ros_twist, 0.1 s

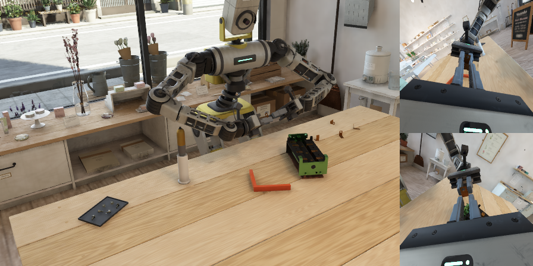R 358 -58 163, -11 99 -6, 75 13 64, 13. L 344 -20 172, 17 -98 0, -75 -13 -64, 13. Base. Camera 1536 -977 760, -82 42 -40, 48 88 -5

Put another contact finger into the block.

right_twist: {linear: {x: 0.000, y: 0.000, z: 0.000}, angular: {x: 0.00, y: 0.00, z: 0.00}}
right_gripper: {position: 0.000}
left_twist: {linear: {x: 0.000, y: 0.000, z: 0.000}, angular: {x: 0.00, y: 0.00, z: 0.00}}
left_gripper: {position: 0.028}
cmd_vel: {linear: {x: 0.000, y: 0.000}, angular: {z: 0.00}}
